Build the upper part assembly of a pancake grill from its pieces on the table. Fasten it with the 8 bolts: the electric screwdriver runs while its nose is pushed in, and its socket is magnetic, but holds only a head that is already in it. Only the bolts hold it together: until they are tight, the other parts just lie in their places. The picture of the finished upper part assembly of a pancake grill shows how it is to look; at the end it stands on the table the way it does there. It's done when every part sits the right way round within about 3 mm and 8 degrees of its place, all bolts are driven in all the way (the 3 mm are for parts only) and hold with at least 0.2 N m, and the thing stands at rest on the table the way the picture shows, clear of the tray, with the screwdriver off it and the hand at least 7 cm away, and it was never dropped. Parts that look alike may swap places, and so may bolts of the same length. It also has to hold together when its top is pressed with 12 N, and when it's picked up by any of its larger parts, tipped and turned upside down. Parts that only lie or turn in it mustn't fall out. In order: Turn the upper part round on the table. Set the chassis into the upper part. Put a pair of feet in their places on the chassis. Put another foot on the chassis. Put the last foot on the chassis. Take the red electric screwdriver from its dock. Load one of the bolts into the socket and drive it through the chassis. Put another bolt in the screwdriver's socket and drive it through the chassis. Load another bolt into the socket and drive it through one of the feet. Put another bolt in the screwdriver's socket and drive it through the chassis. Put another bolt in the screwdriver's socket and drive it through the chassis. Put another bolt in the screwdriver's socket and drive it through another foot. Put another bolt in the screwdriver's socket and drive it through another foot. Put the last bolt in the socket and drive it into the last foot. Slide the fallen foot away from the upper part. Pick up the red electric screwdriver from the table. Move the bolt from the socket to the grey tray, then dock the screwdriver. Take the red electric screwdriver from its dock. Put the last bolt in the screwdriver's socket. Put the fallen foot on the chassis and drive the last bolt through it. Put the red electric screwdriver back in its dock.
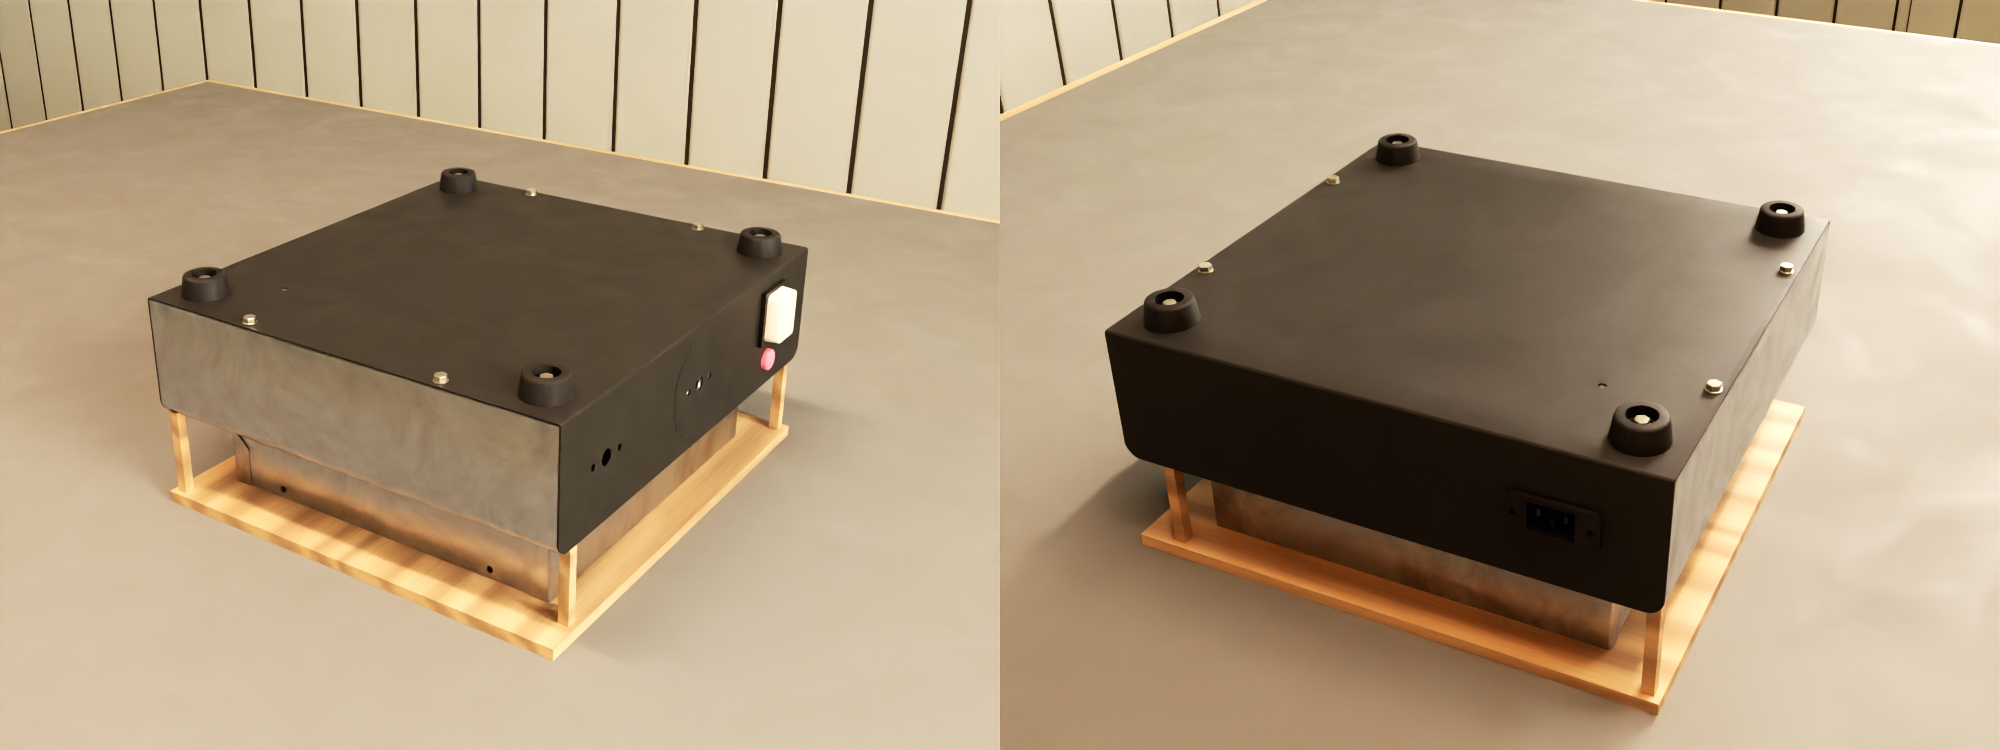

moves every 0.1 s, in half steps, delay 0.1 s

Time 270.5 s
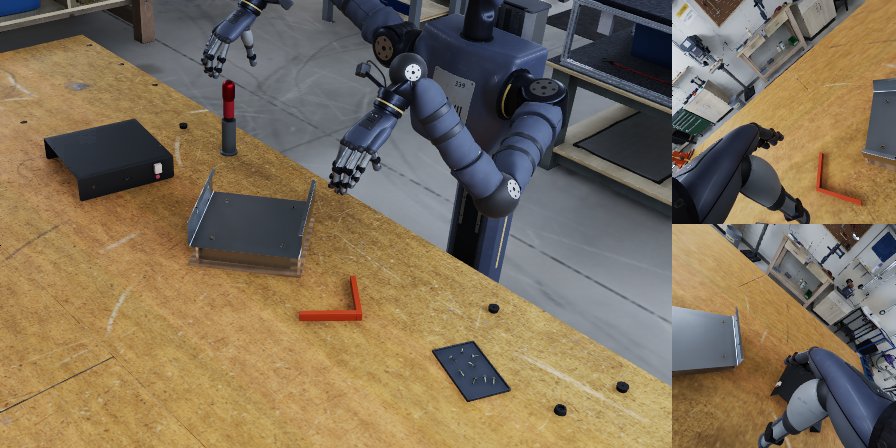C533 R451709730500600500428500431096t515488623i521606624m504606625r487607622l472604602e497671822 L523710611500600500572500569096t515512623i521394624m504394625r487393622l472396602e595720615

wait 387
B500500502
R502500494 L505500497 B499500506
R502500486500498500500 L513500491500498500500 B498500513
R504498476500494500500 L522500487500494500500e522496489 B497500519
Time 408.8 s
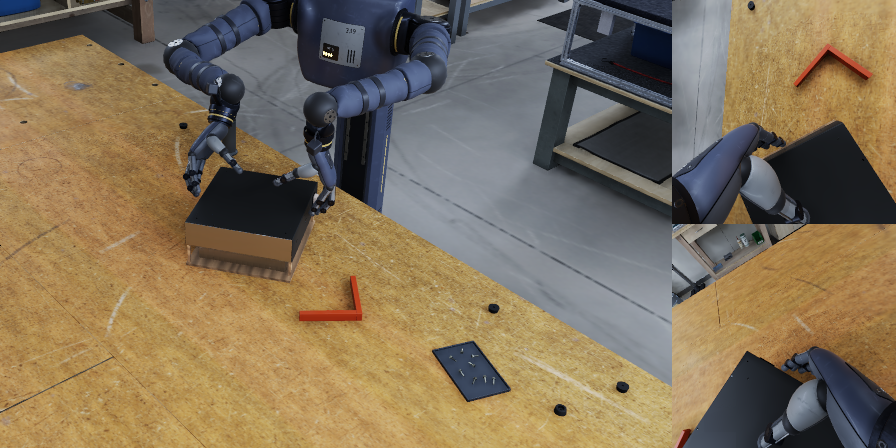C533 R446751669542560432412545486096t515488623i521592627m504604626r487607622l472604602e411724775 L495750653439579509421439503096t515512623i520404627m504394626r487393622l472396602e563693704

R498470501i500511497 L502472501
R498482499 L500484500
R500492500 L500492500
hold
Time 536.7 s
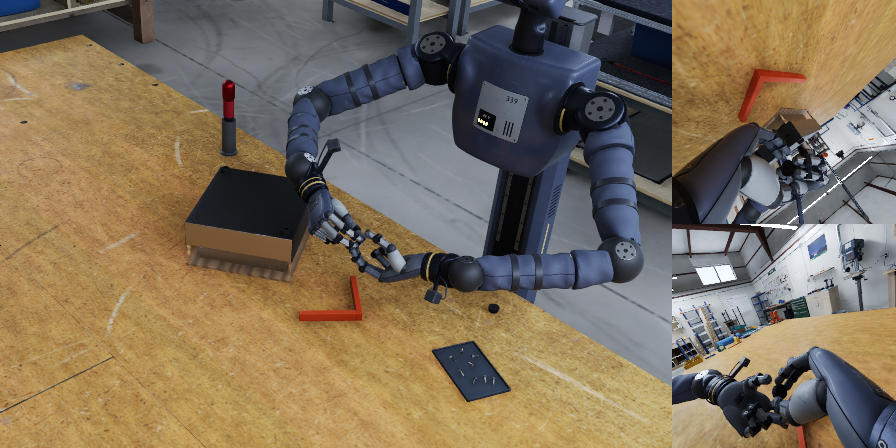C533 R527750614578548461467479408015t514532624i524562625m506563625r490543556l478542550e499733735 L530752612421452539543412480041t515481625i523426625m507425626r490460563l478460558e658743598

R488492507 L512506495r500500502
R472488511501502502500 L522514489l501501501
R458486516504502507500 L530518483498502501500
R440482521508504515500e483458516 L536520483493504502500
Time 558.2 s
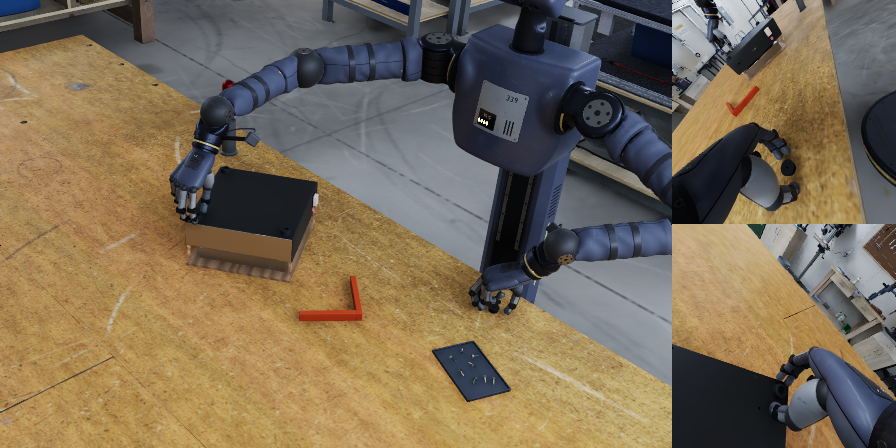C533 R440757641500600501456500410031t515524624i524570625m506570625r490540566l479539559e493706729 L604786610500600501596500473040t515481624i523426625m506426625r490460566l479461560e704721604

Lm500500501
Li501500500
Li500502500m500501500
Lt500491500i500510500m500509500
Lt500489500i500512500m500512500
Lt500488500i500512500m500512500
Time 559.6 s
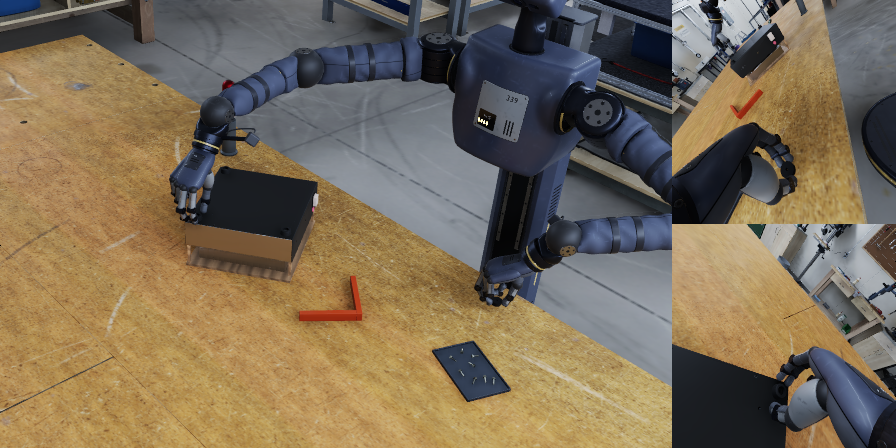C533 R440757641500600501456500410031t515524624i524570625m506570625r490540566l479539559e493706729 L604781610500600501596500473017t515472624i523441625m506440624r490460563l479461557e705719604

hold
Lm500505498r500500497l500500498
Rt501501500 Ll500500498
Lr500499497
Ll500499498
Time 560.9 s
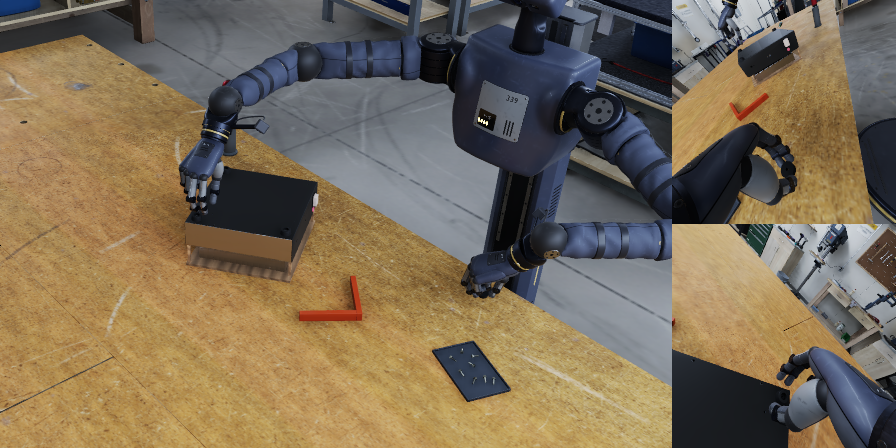C533 R447750641501600491460492409033t515523624i524571625m506571625r490540566l479539559e492705737 L595777612506597522598499479017t515472624i524441626m506440625r490457555l478458551e696725600

R583484508466486495500t500498500i500503500m500503500e502514582 L450480507533490493500
R585480509464484494500t500498500i500502500 L451482505533488493500
R585486509466484495500t500498500i500502500 L452488508536490491500
R582482504466486495500 L449482505534490491500
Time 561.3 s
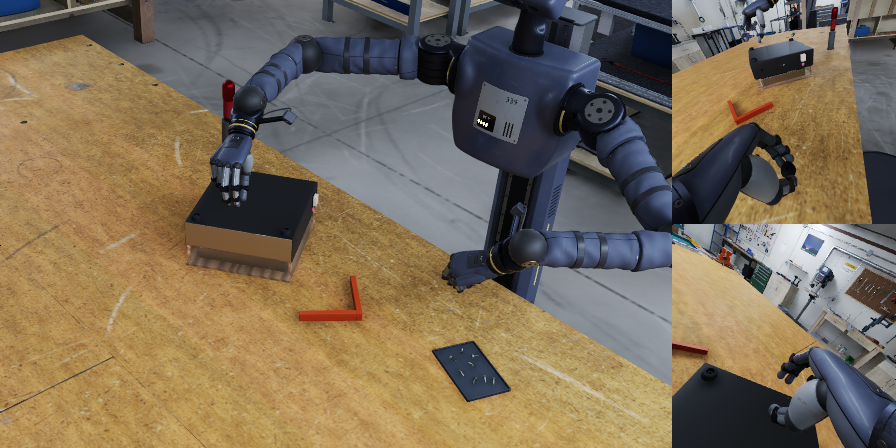C533 R465746642506594467469470410038t515521624i524574625m506574625r490540566l479539559e492708753 L585773615509588547599498486017t515472624i524441626m506440625r489456556l478458551e684731596

R582488504466486495500 L451484505534490491500m500506497
R582488504466484495500 L451486505534488491500
R584488504466484495500 L451486505534488491500
R584486502464484494500 L450486507534490491500m499505498
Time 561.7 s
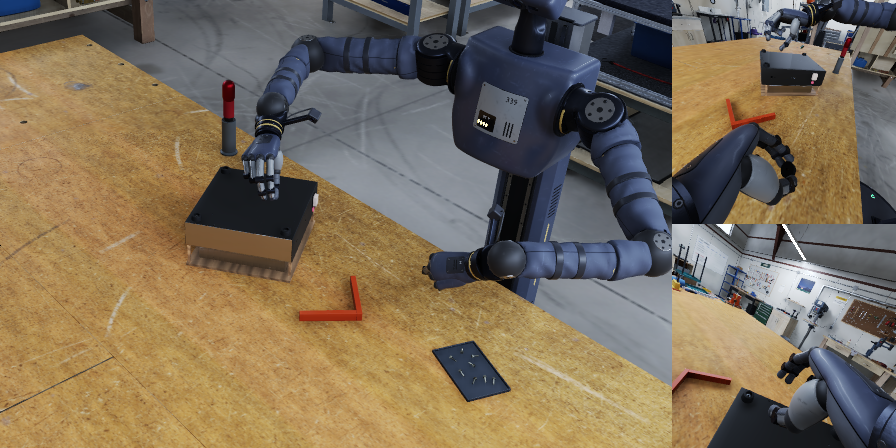C533 R483742642513583446478449417039t515520624i524574625m506574625r490540566l479539559e495712765 L574768616510572568600493493016t515472624i524441626m507440625r489456556l478458551e672736595

R585486501466484495500 L450486507534490491500
R581488501468486495500 L450486507533488493500
R574488502470486496500 L450484507533488493500e454510508
R560490502474488495500 L452484508534488491500
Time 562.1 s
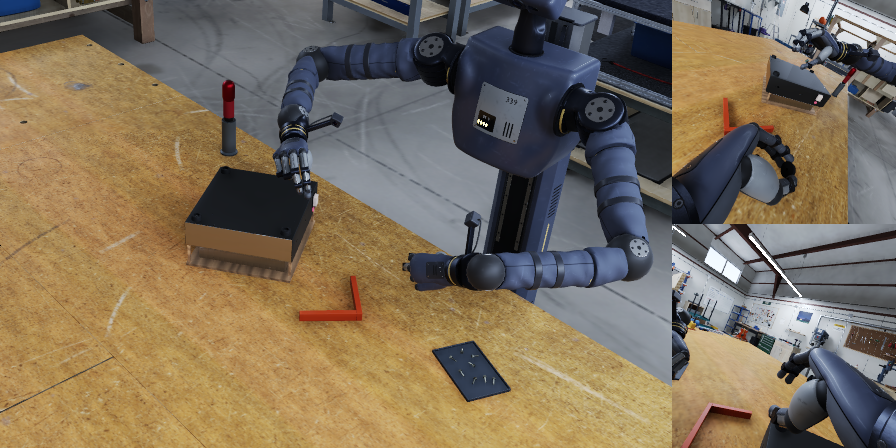C533 R501739642522567429484431429039t515520624i524574625m506574625r490540566l479539559e499721771 L563765618508552585599488499016t515472624i524441626m506440625r489456556l478458551e662740596

R543492501480492497500 L450484507534490491500i499506498
R524496503488496499500 L452486508536490491500
R512498501494498498500 L452484508536488491500
R504500501498498499500 L452488510534488491500
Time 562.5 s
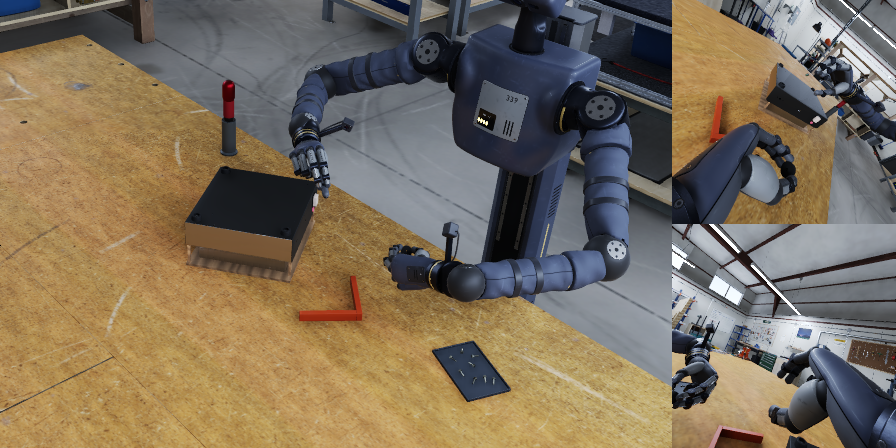C533 R508737642527558423486423438039t515520624i524574625m506574625r490540566l479539559e504734772 L552760620504528596598481502016t515472624i524441626m506440625r489456556l478458551e651743598

L451488511533488493500
L451488511534490491500
L452486510534490491500
L454486510534488491500t500490498
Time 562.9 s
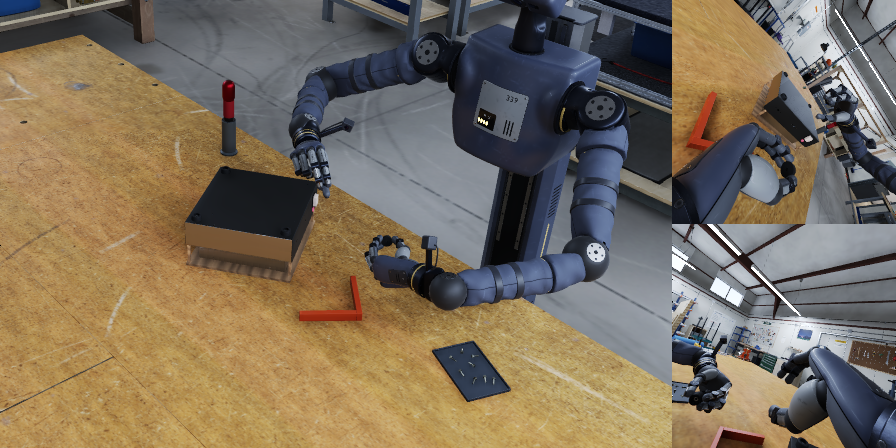C533 R509737642528557423486423438039t515520624i524574625m506574625r490540566l479539559e505736772 L542756623497503600596473504016t515472624i524441626m506440625r489456556l478458551e643746602

L455486513534488491500
L455484513536488491500e472512517
L453484514536488491500
L455486514534490491500
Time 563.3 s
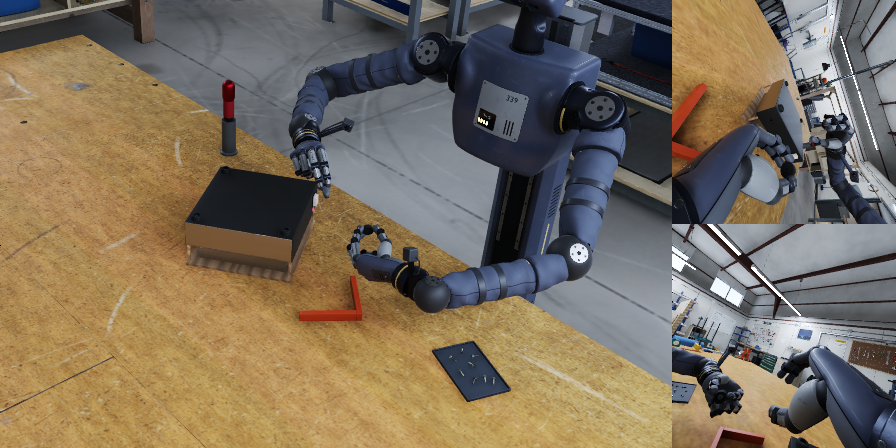C533 R509737642528557423486423438039t515520624i524574625m506574625r490540566l479539559e505736772 L531752625488478597594466504016t514472624i524442626m506440625r489456556l478458551e636749606

L454486516534490491500
L453484514534488491500e473524532
L453482512533488493500t501490498
L459486512529490493500
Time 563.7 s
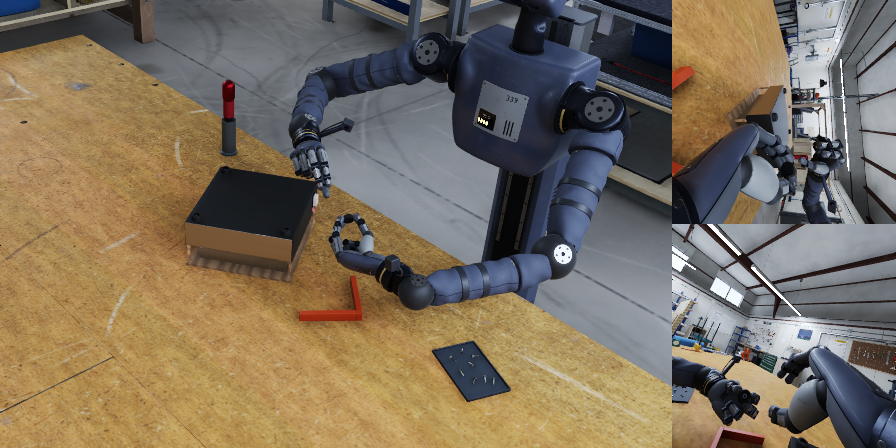C533 R509737642528557423486423438039t515520624i524574625m506574625r490540566l479539559e505736772 L521748628479456587591459502016t514472624i524442626m506440625r489456556l478458551e630753612

L468488510524492494500
L478492506516494494500
L486496505509496496500
hold
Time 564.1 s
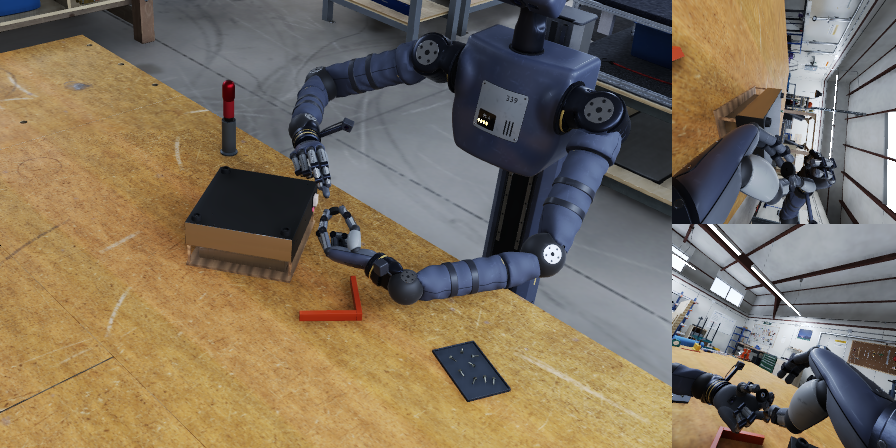C533 R509737642528557423486423438039t515520624i524574625m506574625r490540566l479539559e505736772 L514745629472444578589455500016t514472625i524442625m506440625r489456556l478458551e626756617

L499500502502500501500
hold
Lt502489498
hold
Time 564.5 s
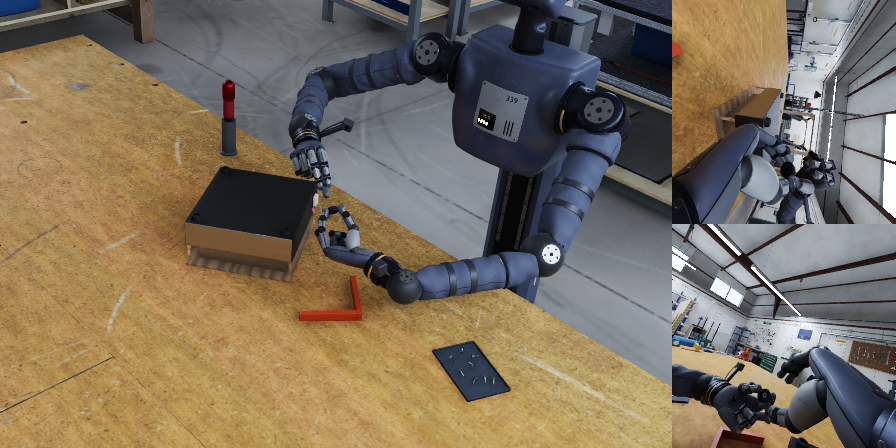C533 R509737642528557423486423438039t515520624i524574625m506574625r490540566l479539559e505736772 L514745629472443577589455499016t514472625i524442625m506440625r489456556l478458551e625756617

hold
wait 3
Li498506498
Lt501490497
hold
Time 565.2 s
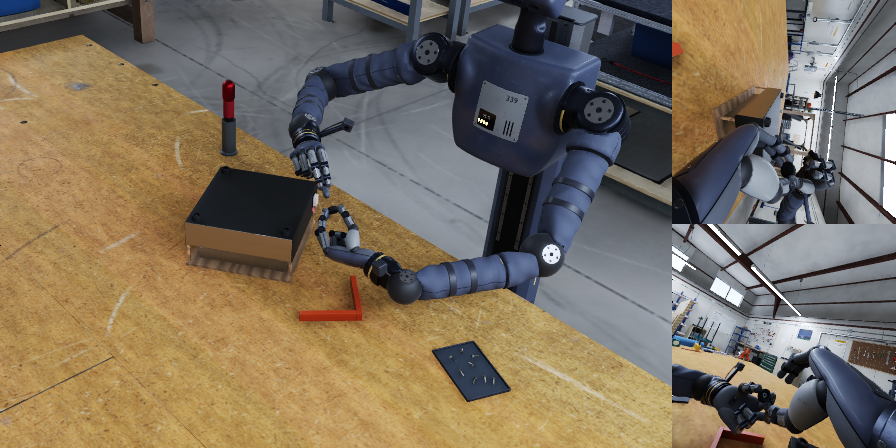C533 R509737642528557423486423438039t515520624i524574625m506574625r490540566l479539559e505736772 L514745629472443577589455499016t515472625i524442626m506440625r489456556l478458551e625756617

hold
hold
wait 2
R501500498 Lt500489498
R504504495
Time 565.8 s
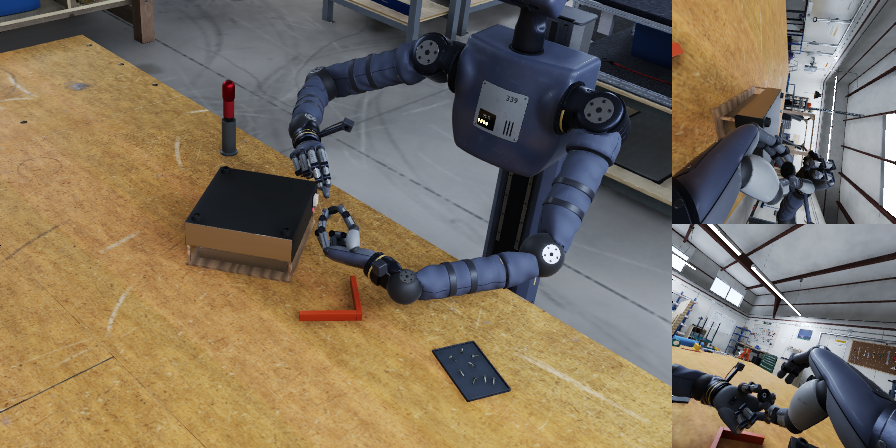C533 R509737642528557423486423438039t515520624i524574625m506574625r490540566l479539559e505736772 L514745629472443577589455499016t515472624i523441626m506440625r489456556l478458551e625756617

R507508489
R511510482
R512512478
R513516477
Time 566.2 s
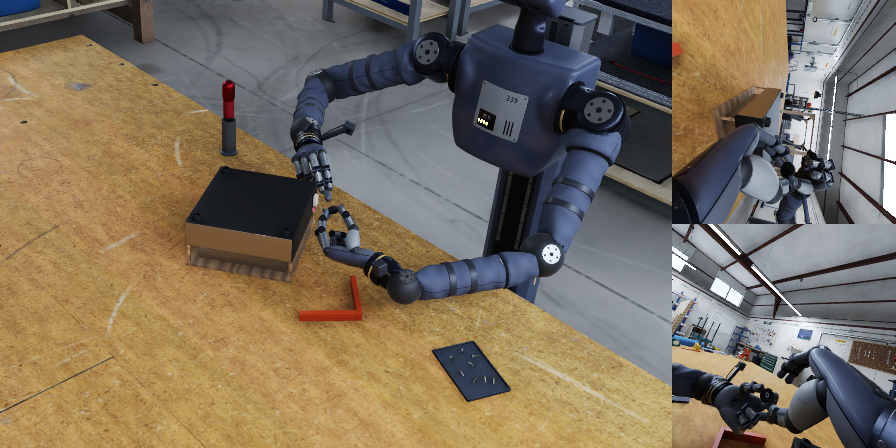C533 R510738640528557423486423438039t515520624i524574625m506574625r490540566l479539559e505736770 L514745629472443577589455499016t514472625i523442626m506440625r489456556l478458551e625756617

R510516478
R507514481
R506510485
R506508487
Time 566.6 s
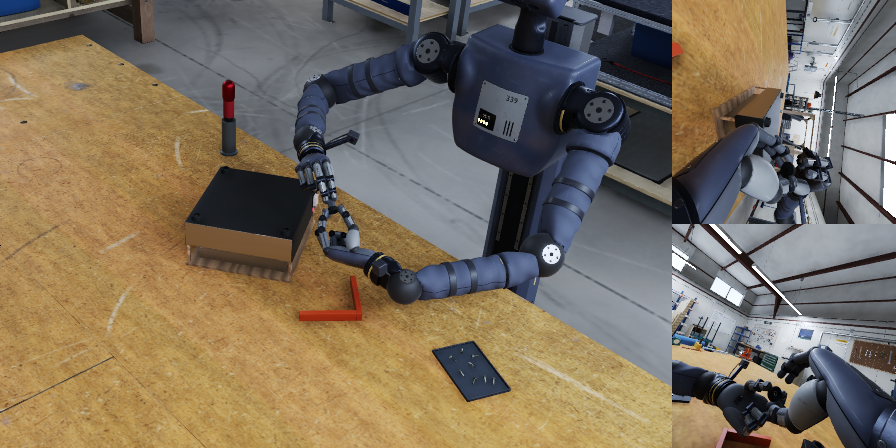C533 R512742635528557423486423438039t515520624i524574625m506574625r490540566l479539559e504739766 L514745629472443577589455499016t514472625i523442626m506440625r489456556l478458551e625756617

R505506491
R502504494
R501502496
hold
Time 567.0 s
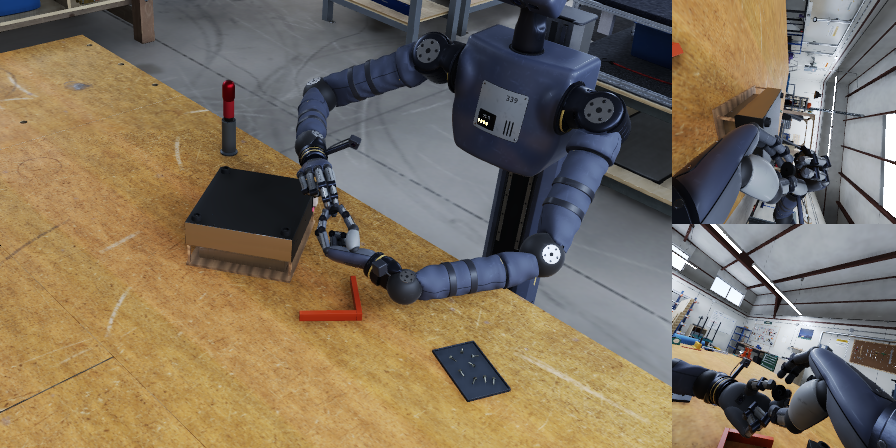C533 R513743633528557423486423438039t515520624i524574625m506574625r490540566l479539559e504740764 L514745629472443577589455499016t514472625i523442626m506440625r489456556l478458551e625756617

hold
Rt500503500i500497500m500498500
Rt500511500i500489500m500489500
Rt500512500i500488500m500488500
Rt500512500i500487500m500488500
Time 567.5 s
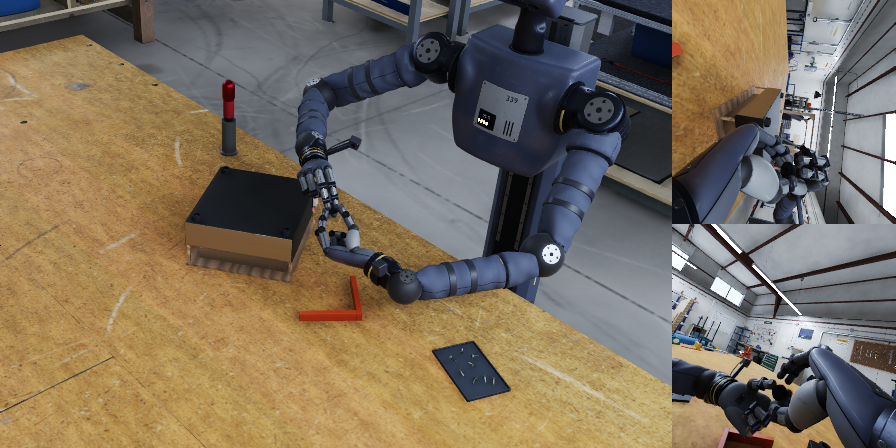C533 R513743633528557423486423438033t515523624i524571626m506571625r490540566l479539559e504740764 L514745629472443577589455499016t514472625i523442626m506440625r489456556l478458551e625756617

Rt500502499i499498499m500499499
Rt501505498i499498499m500499499r500500498l500500499
Rt501509497i499497498m500497498r500500497l500500497
Rl501500497
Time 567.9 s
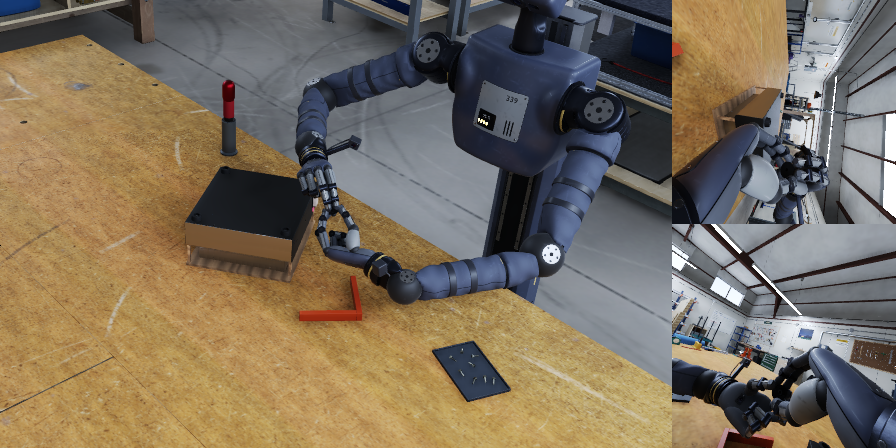C533 R513743633528557423486423438018t515530624i524563625m506564625r490540566l479539559e504740764 L514745629472443577589455499016t514472625i523441626m506440625r489456556l478458551e625756617

R500500500i499495499m500495499r500500497
Rt501508498r500500497l501501498
Rl500500498
Rt501509498i500495499r500500497l500500498
Rm499495498l500500498
Rr500501497l500500498
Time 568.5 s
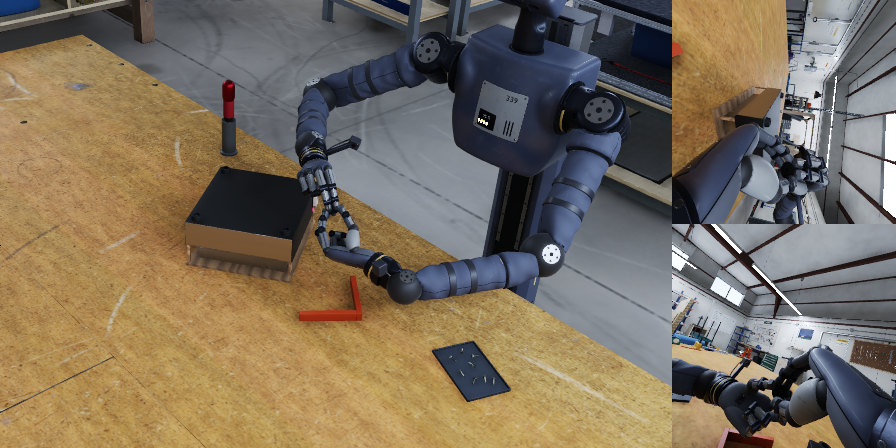C533 R513743633528557423486423438016t515531624i524562625m507563625r490540560l479539554e504740764 L514745629472443577589455499016t514472625i523441626m506440625r489456556l478458551e625756617

Rl500501498 Lt502489497
Rr500501498
Rl500501499
Rr499501499l500501499
hold
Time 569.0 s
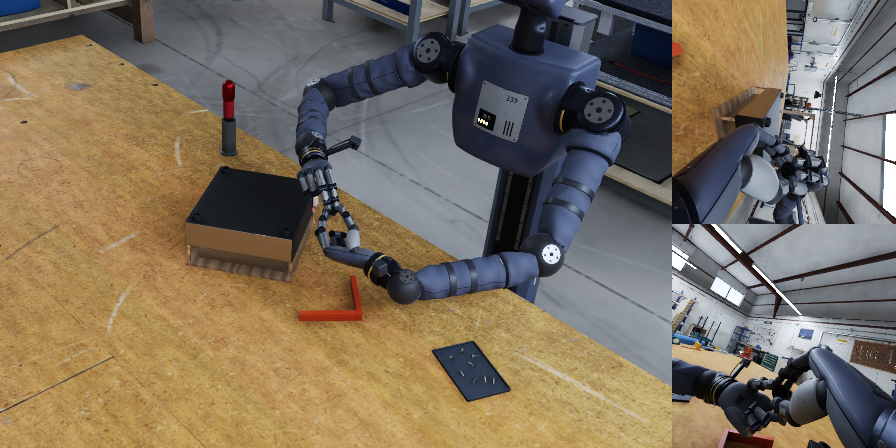C533 R513743633528557423486423438016t515531624i524562626m506563625r490541557l479541552e504740764 L514745629472443577589455499016t514472625i523441626m506440625r489456556l478458551e625756617

Rr499501499
Ri499495498r500501499l500501499
Rr500502499
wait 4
Rt500509498 Lt501490498
hold
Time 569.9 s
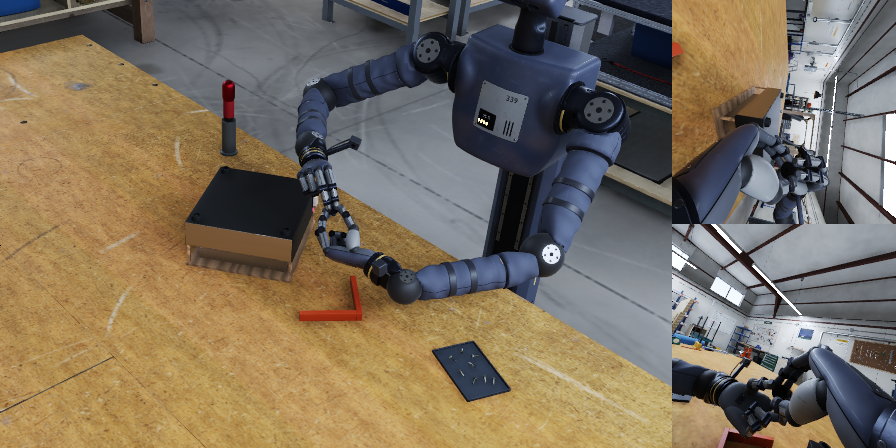C533 R513743633528557423486423438016t515531624i524562625m506563625r490543556l478542551e504740764 L514745629472443577589455499016t514472625i523441626m506440625r489456556l478458551e625756617

hold
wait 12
Lt501493499i500504499m500503499
Lt500498500i500501500m500501500
Lt500501500i500499500m500499500
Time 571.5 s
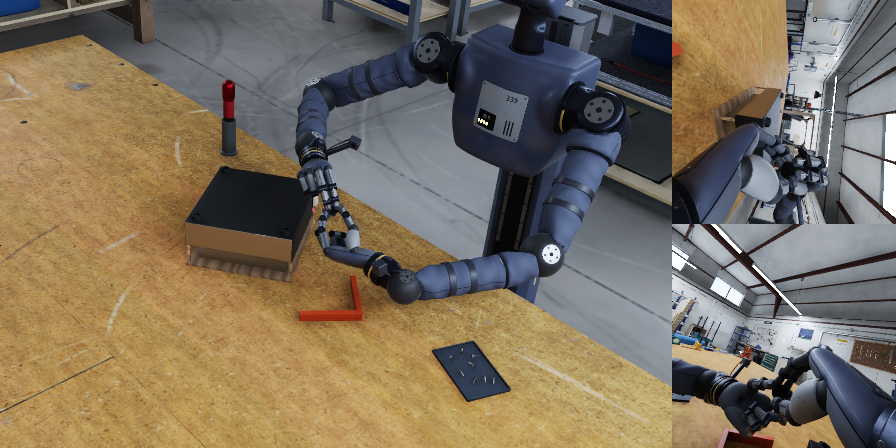C533 R513743633528557423486423438016t515531624i524562625m506563625r490543556l478542551e504740764 L514745629472443577589455499017t514473625i523441626m506440625r489456556l478458551e625756617

Lt500502500i499498500m500498500
Lt500504500i499496500m500496500
Lt500505500i500493500m500493500r500501501l500500501
Lt501510499i500484499m500488500r500502504l500502504
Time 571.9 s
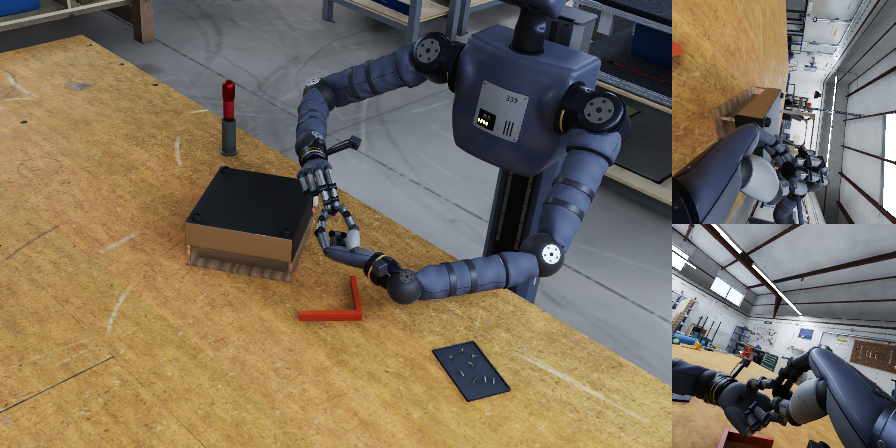C533 R513743633528557423486423438015t515532624i524562625m506562625r490543556l478542551e504740764 L514745629472443577589455499022t514475625i523439626m506438625r489456556l478458551e625756617

Lt501506500i501488500r501503505l501503504
Rt501509497 Lt501502500i501493500r500502506l500501503
Lr500501503l501502503
Li500501500r500500502l501501503
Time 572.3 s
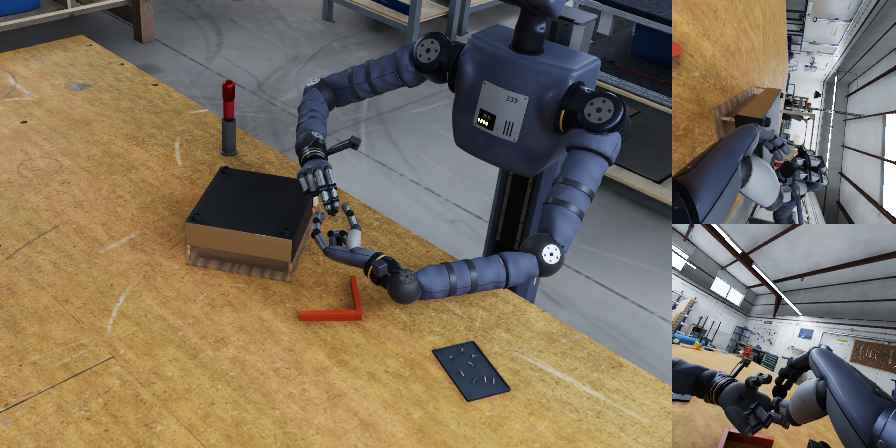C533 R513743633528557423486423438015t514532624i524561625m506562625r490543556l478542551e504740764 L514745629472443577589455499042t515483625i524425626m506426625r490460561l478460555e625756617

Lr500500502l501501503
R499498502 L501500498
R498494506 L504504493r500500502l500500502
R496492513 L506508487r500500502
